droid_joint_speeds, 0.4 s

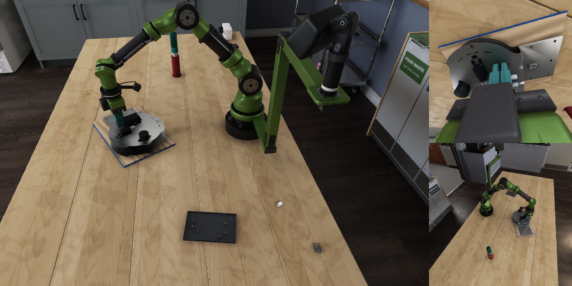R joints 7 38 12 86 -29 67 -35, 484 8 79, 0 -3 -100, 43 -90 3, 6. Camera 250 957 765, -9 -75 -65, -99 13 0

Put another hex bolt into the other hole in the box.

[0.00, 0.01, 0.00, 0.01, 0.00, -0.02, 0.01, 1.00]
